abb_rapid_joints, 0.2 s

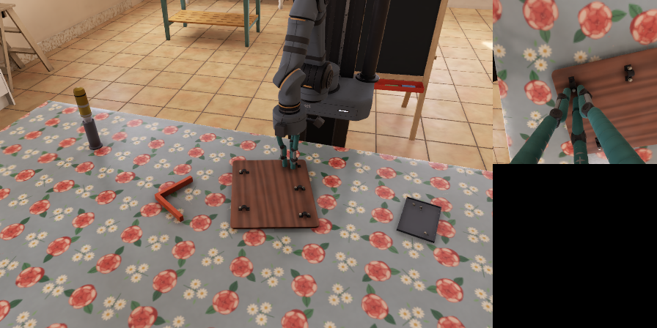R joints 2 9 11 146 0 30 16, 419 -27 26, -2 6 -100, 67 75 3, 18. Torso joints 626. Base. Camera 1396 147 766, -76 -25 -60, -31 95 -1
MoveAbsJ [1.7,9.4,10.6,145.6,0.1,30.1,16.5], vmax, fine, tool0;
g_MoveTo 17.6;
Set_torso [626.4];
Set_base [0.0,0.0,0.0];

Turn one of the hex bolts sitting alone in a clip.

g_MoveTo 7.7;
Set_base [0.0,-0.1,0.0];
